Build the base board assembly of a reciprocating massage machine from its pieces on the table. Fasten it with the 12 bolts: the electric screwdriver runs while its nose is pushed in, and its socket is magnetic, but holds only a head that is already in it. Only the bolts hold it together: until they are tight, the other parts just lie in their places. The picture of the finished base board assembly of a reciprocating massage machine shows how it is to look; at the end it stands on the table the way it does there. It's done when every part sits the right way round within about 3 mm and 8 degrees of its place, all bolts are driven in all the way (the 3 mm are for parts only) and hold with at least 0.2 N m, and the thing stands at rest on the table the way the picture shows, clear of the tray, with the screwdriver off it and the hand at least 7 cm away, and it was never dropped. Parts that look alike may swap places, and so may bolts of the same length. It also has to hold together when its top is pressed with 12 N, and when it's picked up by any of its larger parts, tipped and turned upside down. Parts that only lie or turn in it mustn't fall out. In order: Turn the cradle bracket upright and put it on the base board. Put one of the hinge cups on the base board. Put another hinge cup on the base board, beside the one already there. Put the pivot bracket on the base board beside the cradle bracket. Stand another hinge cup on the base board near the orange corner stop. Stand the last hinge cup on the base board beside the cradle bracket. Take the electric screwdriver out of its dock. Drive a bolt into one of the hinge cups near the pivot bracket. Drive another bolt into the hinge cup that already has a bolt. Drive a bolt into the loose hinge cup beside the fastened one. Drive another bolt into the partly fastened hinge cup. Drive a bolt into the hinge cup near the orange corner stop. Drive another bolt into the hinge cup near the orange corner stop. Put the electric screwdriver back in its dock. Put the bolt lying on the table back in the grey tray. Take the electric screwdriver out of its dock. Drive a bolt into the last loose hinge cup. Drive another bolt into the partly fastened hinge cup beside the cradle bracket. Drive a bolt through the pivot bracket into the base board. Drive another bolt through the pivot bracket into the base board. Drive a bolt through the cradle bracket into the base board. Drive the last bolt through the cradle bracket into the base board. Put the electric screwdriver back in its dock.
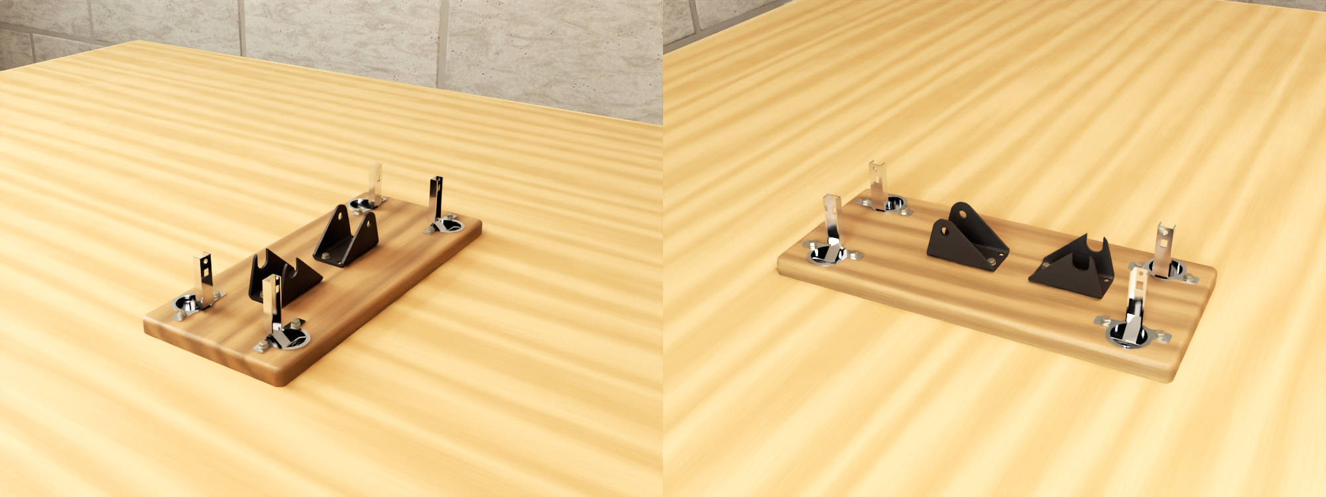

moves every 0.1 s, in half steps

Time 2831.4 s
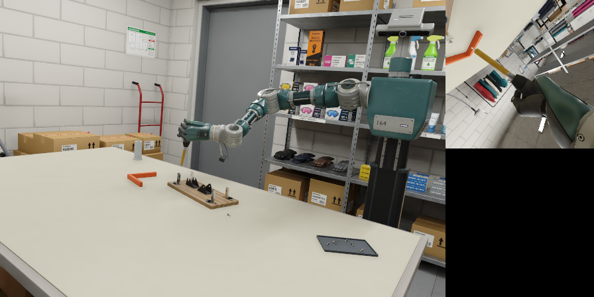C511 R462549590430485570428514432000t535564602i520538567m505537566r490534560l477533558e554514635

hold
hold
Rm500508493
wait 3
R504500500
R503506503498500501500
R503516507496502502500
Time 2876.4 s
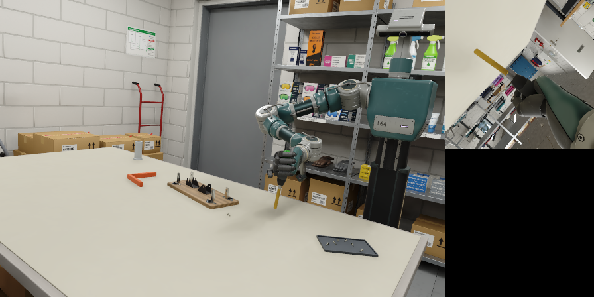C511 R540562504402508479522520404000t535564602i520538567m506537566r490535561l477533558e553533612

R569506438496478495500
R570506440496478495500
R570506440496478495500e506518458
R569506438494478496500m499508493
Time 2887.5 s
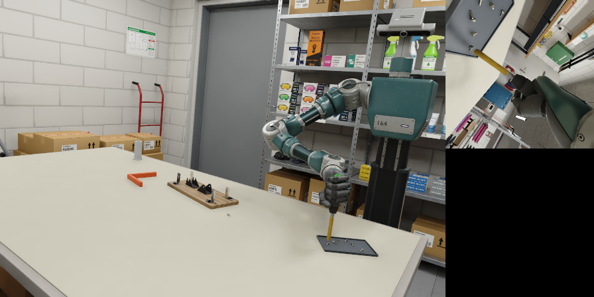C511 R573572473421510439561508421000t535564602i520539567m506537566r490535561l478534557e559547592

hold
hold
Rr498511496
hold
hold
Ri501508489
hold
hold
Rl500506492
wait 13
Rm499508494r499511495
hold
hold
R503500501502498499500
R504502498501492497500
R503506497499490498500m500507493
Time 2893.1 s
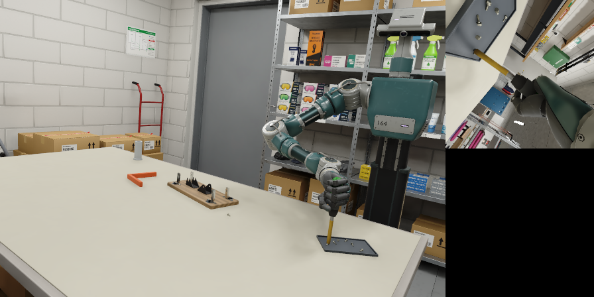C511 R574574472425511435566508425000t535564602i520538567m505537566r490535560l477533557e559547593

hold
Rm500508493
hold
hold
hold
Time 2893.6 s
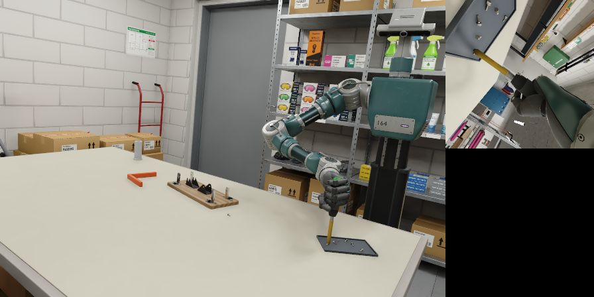C511 R574574472425511435566508425000t535564602i520538567m505538566r490535560l478534557e559547593

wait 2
Rr499511496
R503500501
R502500504500506500500
R499502509502514499500l500506492
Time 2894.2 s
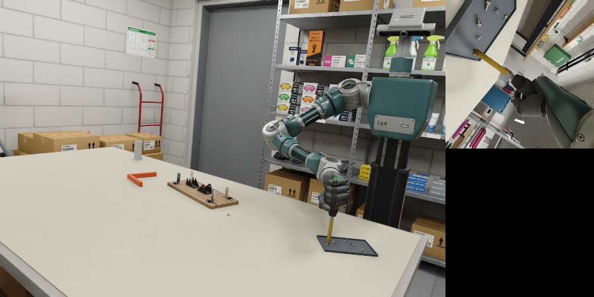C511 R573574472423511437564507423000t535564602i520538567m505538566r491535560l478534557e560547593

R500502515500524500500e509512490
R500500522501530502500
R500500526501534502500
R501500528501538502500
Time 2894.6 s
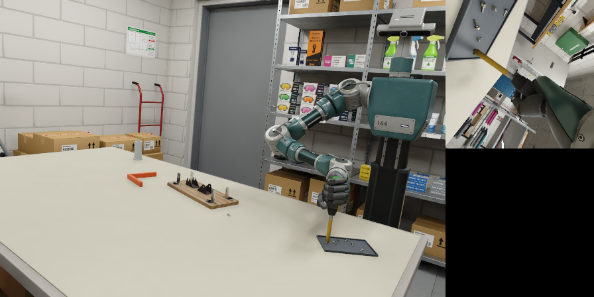C511 R572574477412511453548508413000t535564602i520538567m505538566r491535560l477533557e563551591

R503500527500540500500
R503500527500538500500
R503500527501538502500
R503500527501538502500
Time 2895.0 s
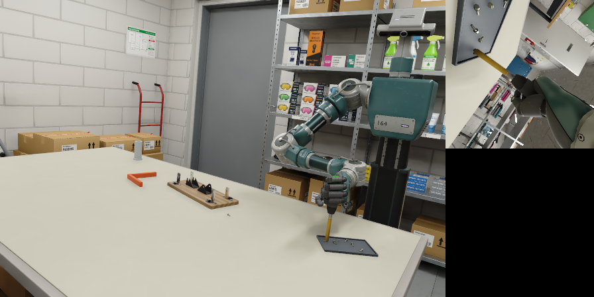C511 R572574484403512479521507403000t535564602i520538567m505538566r491535560l477533557e570558586

R505500526501538502500
R505500526501540502500e535522465
R505502526501540502500
R506502525501538502500
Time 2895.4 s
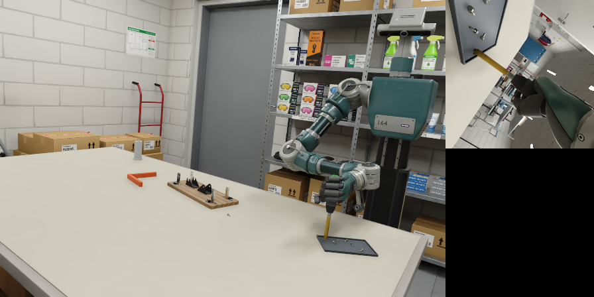C511 R572574491401512508493507401000t535564602i520538567m505538566r491535560l477533557e577563579

R506500525501536502500
R506500524503532501500r498511496e537522480
R504500520503524501500
R503500516501514502500e524516501
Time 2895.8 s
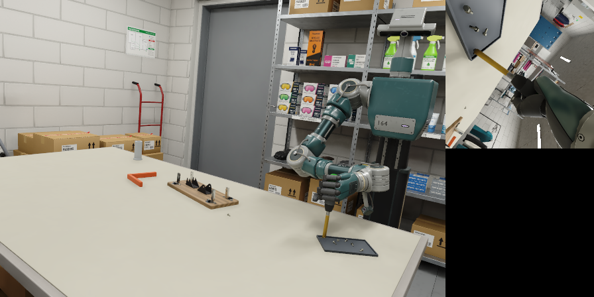C511 R573574497406512531469508405000t535564602i520538567m505538566r490535560l477533557e585568575

R498500512501506502500m500508494
R497500508e512510512
R496500506
R499498503e512510508
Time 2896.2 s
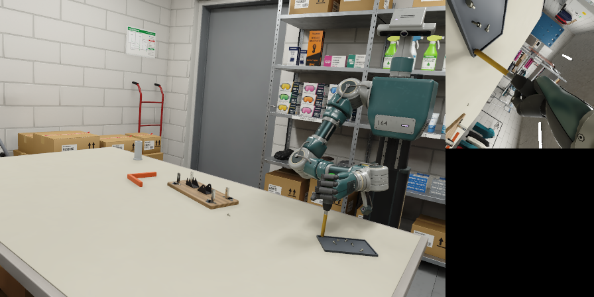C511 R572574499406512533468508406000t535564602i520538567m506538567r490535560l477533558e587570577

R500496500
R504494498e513510505
R504486498502496504500l501507491
R507478497502492506500r499511496e505504507
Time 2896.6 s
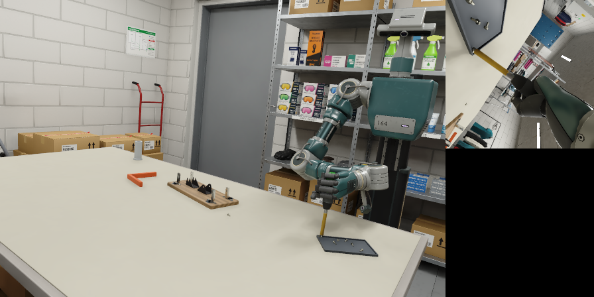C511 R572572498406510531469508405000t535564602i520538567m506538567r490535560l477534557e590572578

R511470491504484509500m500507493
R517470484507476512500
R519474479510468518500
R524484475512464519500
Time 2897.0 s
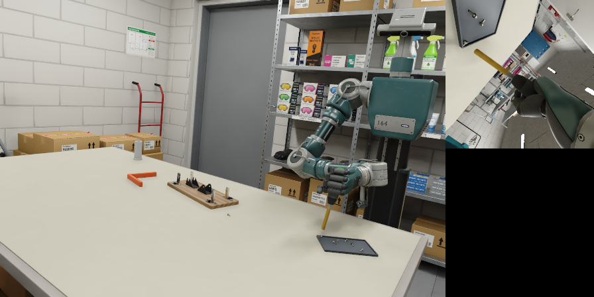C511 R575567494401498512487512402000t535564602i520538567m506538566r491535560l478534557e587570581

R528494473515460520500
R530498472518458521500
R530502472521460519500
R531504470522460517500
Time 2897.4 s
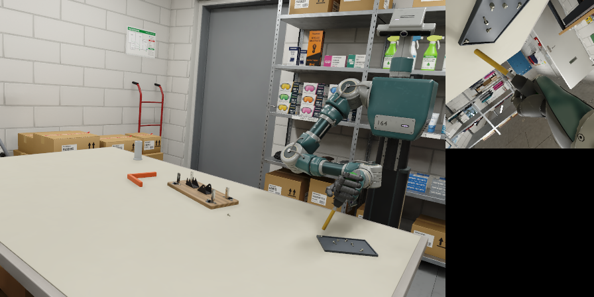C511 R581566486403483481514527405000t535564602i520538567m506537566r491535560l478534557e580567584

R533506471524460516500
R536510472526460515500e463470500
R536512472528462514500
R533514471530464515500
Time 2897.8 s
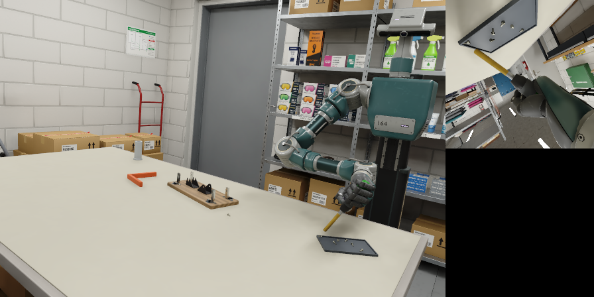C511 R588568479414479454533545417000t535564602i520538567m506537566r491535560l478534557e573561585

R534516473532464515500
R535518474531464513500
R536522476533466512500
R534524479537468510500m499508493
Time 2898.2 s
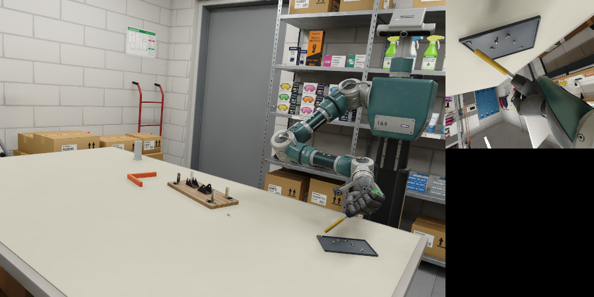C511 R597574472434486427547569445000t535564602i520538567m506538566r491535560l478534557e567555581

R533526480539470510500l500506492
R531528480540470511500
R532532482541472511500e482446447
R530536483543474508500
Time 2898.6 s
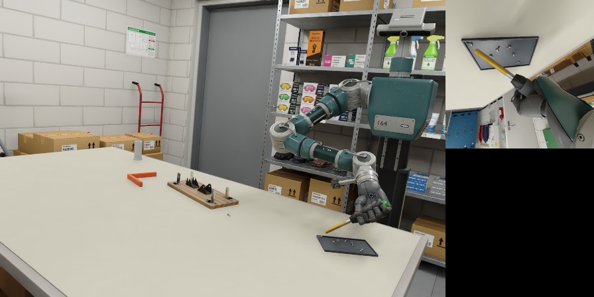C511 R604582467452505413548585478000t535564602i520538567m505538566r491535560l477533557e563545572

R527538486543476508500
R526540489543480508500
R520538491538484508500
R517534495530486505500
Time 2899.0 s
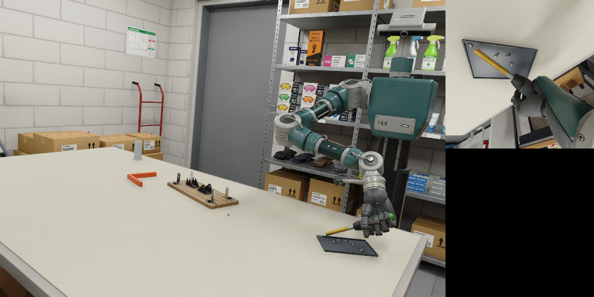C511 R609592465463528411544589510000t535564602i520538567m505538566r491535560l477534557e564536560

R512526497522490501500
R508516499513496501500
R504508500507498501500m500508494
Rl501507492
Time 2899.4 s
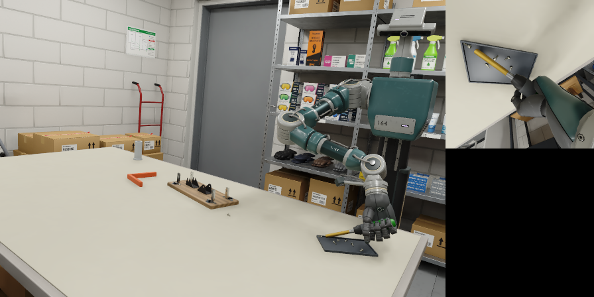C511 R611595465466535412542589519000t535564602i520538567m505538566r491535560l477534557e565534556

Rr498510496
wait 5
Rm501507493
hold
hold
hold
Rl500506492
hold
Rm499507493
hold
hold
Rr499510495
hold
hold
hold
hold
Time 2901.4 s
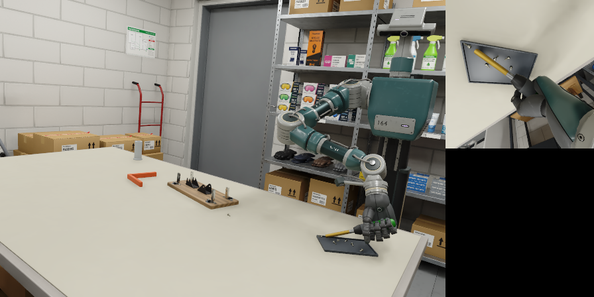C511 R611595465466535413542589519000t535564602i520538567m505538566r491535560l477534557e565534556

hold
Rr499511496
hold
hold
hold
hold
hold
Rm500508494
hold
hold
hold
Rl501507491
hold
Rr498511496
hold
hold
hold
Rm500507493
hold
hold
hold
hold
hold
Rl500506492
hold
hold
hold
hold
hold
Ri500508489
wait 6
Ri501508489
Rl501507492
hold
hold
hold
Rr499510495
hold
hold
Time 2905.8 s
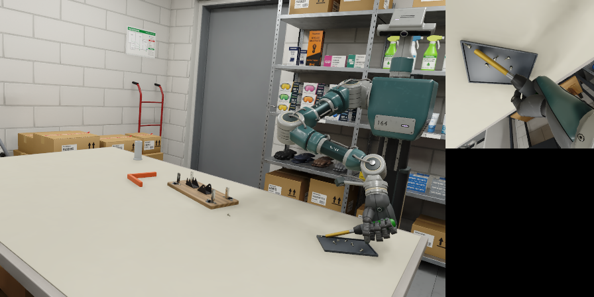C511 R611595465466535413542589519000t535564602i520539567m506538566r490535560l478534557e565534556

hold
hold
hold
hold
Rl500506492
Rr498511496
hold
hold
hold
hold
hold
hold
Rr499511496
hold
hold
hold
hold
hold
hold
hold
hold
Rl501507492
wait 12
Rl500506492
hold
hold
Rm499508494
hold
hold
hold
hold
hold
Rm500508493
Rr498510496
hold
hold
hold
Rm500507493
hold
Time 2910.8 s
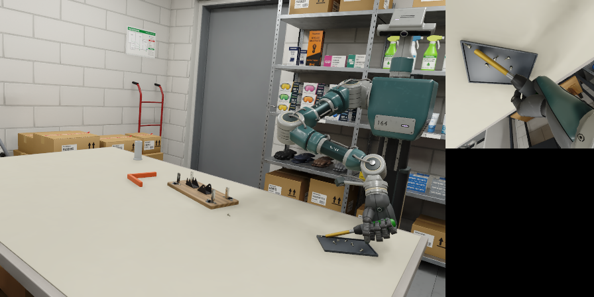C511 R611595465466535413542589519000t535564602i520538567m505538566r490535560l477534557e565534556

hold
hold
hold
Rm501508493
hold
hold
hold
Rl501506491
hold
Rm499508494
Rr499511496
hold
hold
Rl501507492
Rm500507493
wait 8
Rl500506492
Ri500508489
hold
hold
hold
hold
hold
hold
hold
Ri501508489
hold
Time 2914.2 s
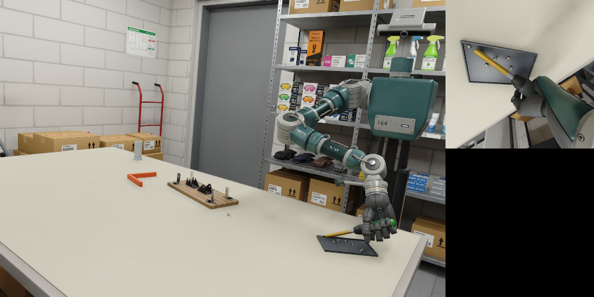C511 R611595465466535413542589519000t535564602i520539567m505538566r491535560l477534557e565534556

R501498502499502503500
R497498503492506506500r498510495
R497498503488508507500
R495498504486510508500
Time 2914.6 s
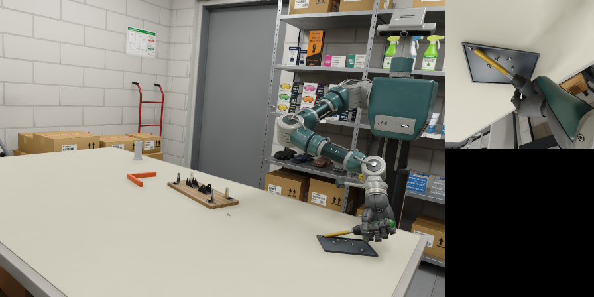C511 R609595465461527412539591511000t535564602i520538567m505538566r490535560l477534557e565536557

R495498504488508507500
R497500503
R497500503
R496500502r499511496
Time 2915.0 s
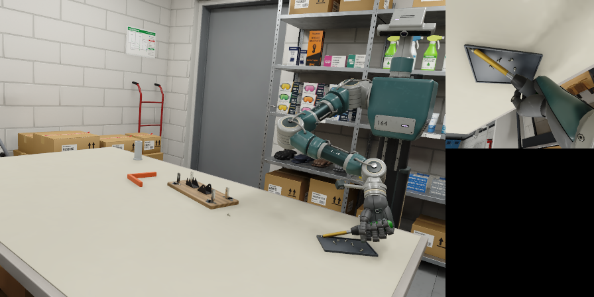C511 R608595466458523412537593506000t535564602i520538567m505538566r490535560l477534557e566539559

R496500502l501507493
R496500502
R499498503
R499498503
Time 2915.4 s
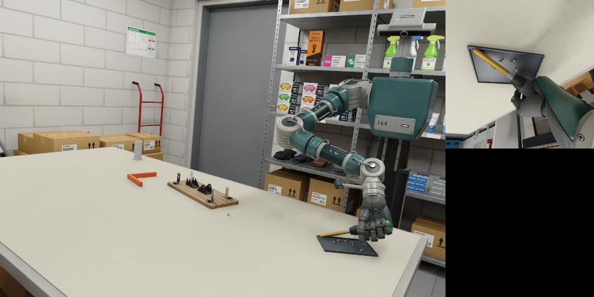C511 R607595466458523412537593506000t535564602i520538567m505538566r490535560l478534558e565538559

R497496503493504503500
R495492504480510509500l500506492
R496488506472514512500
R497486508469516513500
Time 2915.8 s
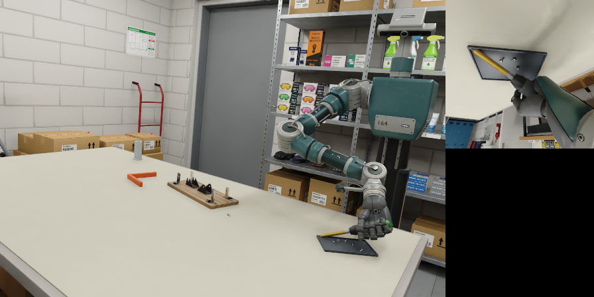C511 R606592466450506413531594489000t535564602i520538567m505538566r490535560l477534558e567543561

R498492505480510509500
R503502501504496498500
R506510498524488490500
R507512497533486486500
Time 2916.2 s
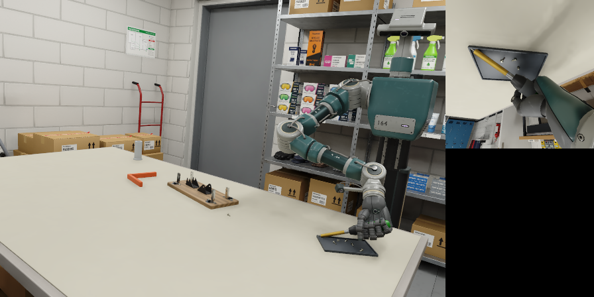C511 R606593466453512412533594495000t535564602i520538566m505538566r490535560l477534558e567543562

R507512497535484485500
R508512499532484484500
R506512499532486484500
R506514499535484485500
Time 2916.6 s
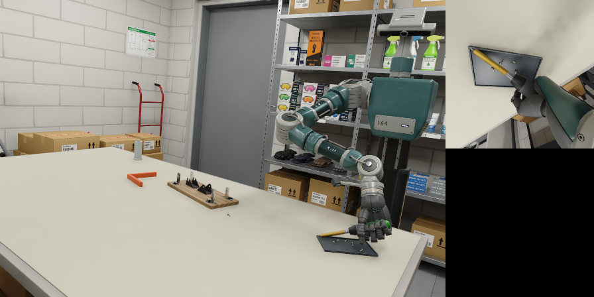C511 R608597466465535413541589519000t535564602i520538566m505538566r490535560l477534558e564534557

R504508500522490491500l501506491
R500496500494504501500
R496488502473512509500i500508490
R497486503469514513500
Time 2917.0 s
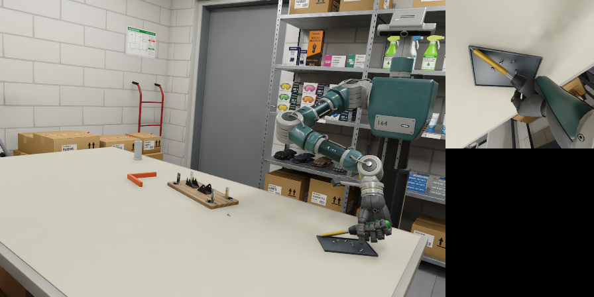C511 R607596466463533413540590517000t535564602i520538566m505538566r490535560l477534557e564534557

R497486503467516514500m500508494
R495486504464516513500
R496486506465516515500
R499486507467516514500
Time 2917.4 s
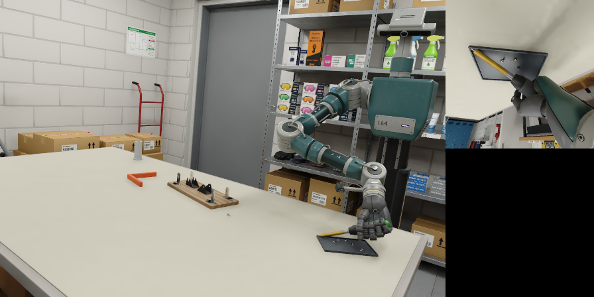C511 R606592466451506413531595490000t535564602i520538566m505538567r490535560l477534557e567543561

R501488506472514512500i501509491
R505492502l500506492
R509494501m500507493
R511494500497500499500
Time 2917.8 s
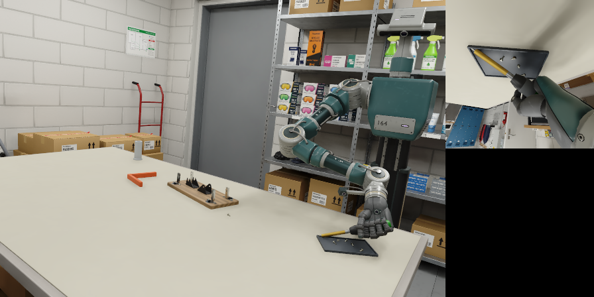C511 R606591467447496415526594479000t535564602i520539566m506538567r490535560l477534557e569547562

R512492497
R515490494
R515490494
hold
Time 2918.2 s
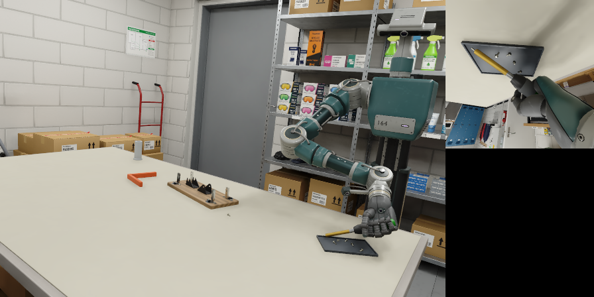C511 R608589466447496415527594478000t535564602i520539566m506538567r490535560l477534557e570547561

hold
hold
Rl501506492
hold
hold
hold
Ri500508491
hold
Rm499507492
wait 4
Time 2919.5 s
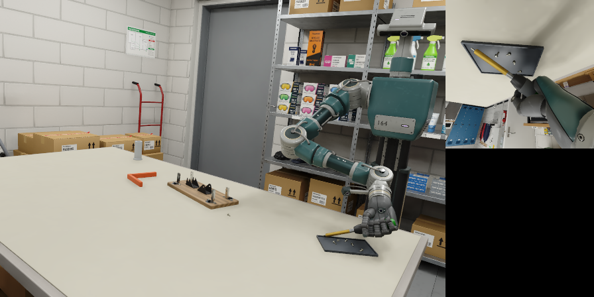C511 R608589466447496415527594478000t535564602i520539566m505538566r490535560l477534557e570547561

Rr499510495
Rm500507493
hold
hold
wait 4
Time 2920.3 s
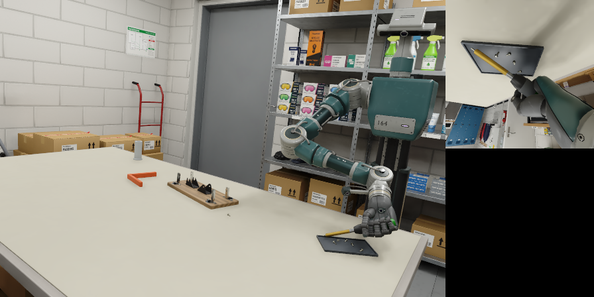C511 R608589466447496415527594478000t535564602i520539566m505538566r491535560l477534557e570547561

hold
hold
hold
hold
hold
hold
hold
Rm500507493
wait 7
Rr498510496
hold
Rl500506493
hold
hold
hold
hold
hold
Rr499510495
hold
hold
Rl501506492
hold
Ri501508491
hold
Rm500508494
hold
Rr499510496
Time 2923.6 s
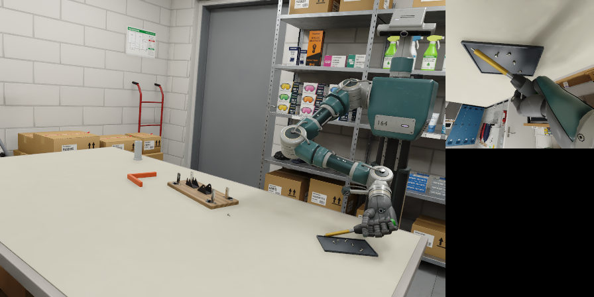C511 R608589466447496415527594478000t535564602i520539566m506538567r490535560l477534557e570547561

hold
Rm500507493
hold
hold
hold
Rr499510495
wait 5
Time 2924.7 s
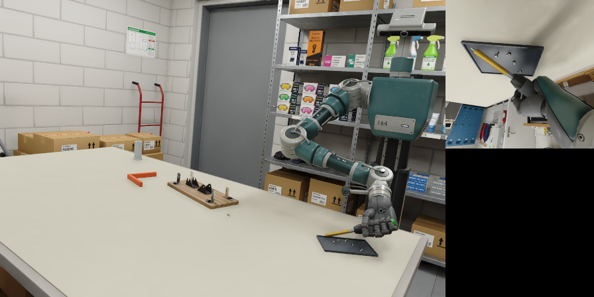C511 R608589466447496415527594478000t535564602i520539566m506538567r491535560l477534557e570547561

hold
Rm500507492
Ri500508491
hold
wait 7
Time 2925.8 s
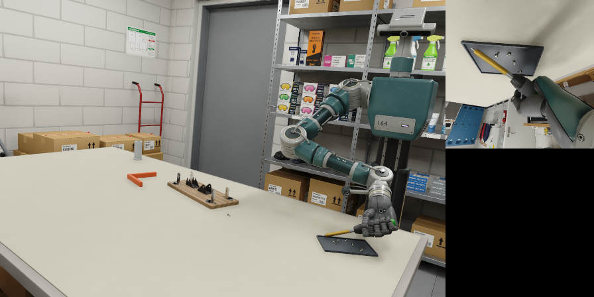C511 R608589466447496415527594478000t535564602i520539566m506538566r491535560l477534557e570547561

hold
Rm499507493
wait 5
Rr498510496
hold
Rm500507493
hold
hold
hold
Rl500506493
hold
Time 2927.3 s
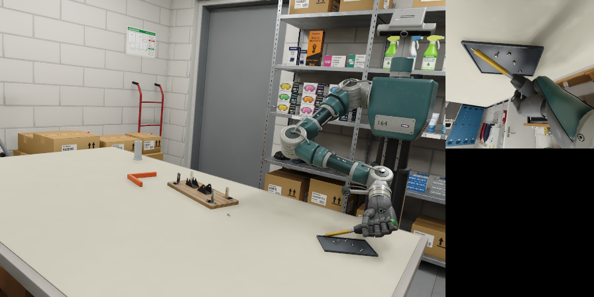C511 R608589466447496415527594478000t535564602i520539566m505538566r490535560l477534557e570547561

hold
Rr499510495
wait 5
Rm501508493l501506492
hold
hold
hold
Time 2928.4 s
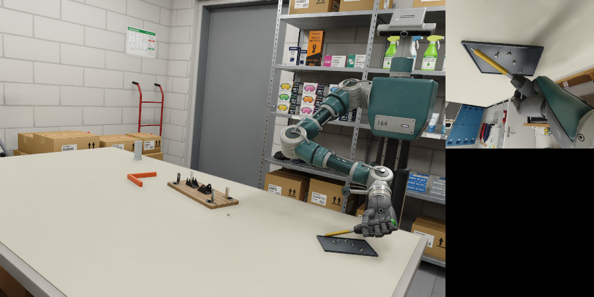C511 R608589466447496415527594478000t535564602i520539566m506538566r490535560l477534557e570547561

hold
Rm499507493r499510495
hold
hold
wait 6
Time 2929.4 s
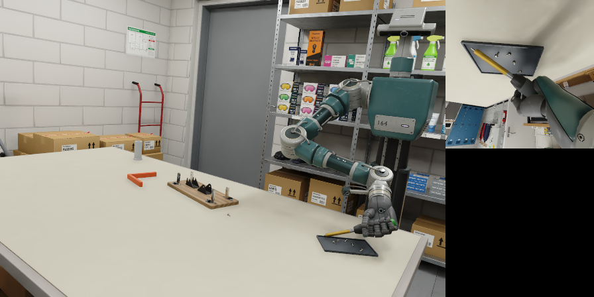C511 R608589466447496415527594478000t535564602i520539566m505538566r490535560l477534557e570547561

Rr499510496
hold
hold
hold
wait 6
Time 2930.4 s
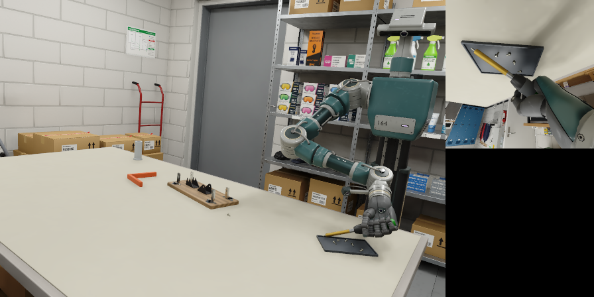C511 R608589466447496415527594478000t535564602i520539566m505538566r491535560l477534557e570547561

hold
hold
Rm500507493
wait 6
Rr498510495
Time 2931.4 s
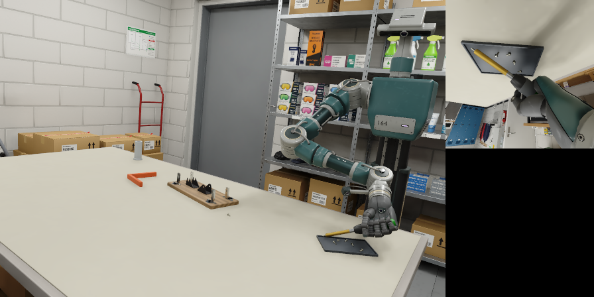C511 R608589466447496415527594478000t535564602i520539566m505538566r491535560l477534557e570547561

hold
hold
hold
Rr499510495
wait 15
Ri501508490
Rm500507492
Rr499510496l500506493
